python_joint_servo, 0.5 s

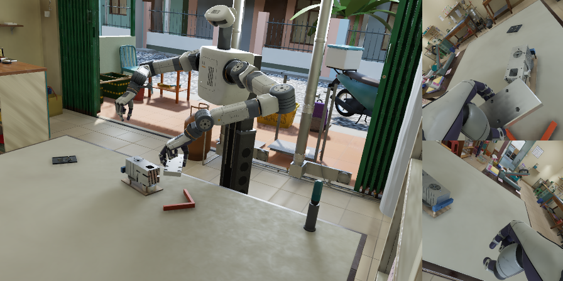R joints 62 55 -75 120 47 -59 49, 515 -145 213, 1 8 -100, 92 38 4, 9, tips 15 30 124, 15 65 125, 6 44 74, -10 40 66, -21 39 59. L joints 46 85 -66 107 88 -37 -12, 481 392 181, -1 0 -100, -86 51 0, 60, tips 15 -10 124, 24 -85 125, 7 -85 125, -10 -43 56, -22 -42 51. Torso joints 762. Base. Camera 1080 1623 778, -50 -80 -34, -86 50 9
right.servo_j([1.075, 0.954, -1.309, 2.089, 0.814, -1.033, 0.849])
right.gripper.move(0.009)
right.move_thumb(0.015, 0.030, 0.124)
right.move_index(0.015, 0.065, 0.125)
right.move_middle(0.006, 0.044, 0.074)
right.move_ring(-0.010, 0.040, 0.066)
right.move_little(-0.021, 0.039, 0.059)
left.servo_j([0.809, 1.477, -1.145, 1.876, 1.536, -0.639, -0.211])
left.gripper.move(0.060)
left.move_thumb(0.015, -0.010, 0.124)
left.move_index(0.024, -0.085, 0.125)
left.move_middle(0.007, -0.085, 0.125)
left.move_ring(-0.010, -0.043, 0.056)
left.move_little(-0.022, -0.042, 0.051)
torso.move(0.762)
base.move(0.000, 0.000, 0.000)

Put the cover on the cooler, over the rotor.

right.servo_j([1.115, 1.174, -1.306, 2.160, 1.070, -0.930, 0.462])
right.move_ring(-0.010, 0.040, 0.065)
left.servo_j([0.787, 1.330, -1.131, 2.006, 0.883, -0.803, 0.665])
left.gripper.move(0.045)
left.move_thumb(0.019, -0.050, 0.114)
left.move_index(0.022, -0.064, 0.122)
left.move_middle(0.005, -0.065, 0.120)
left.move_ring(-0.010, -0.044, 0.056)
left.move_little(-0.021, -0.042, 0.051)
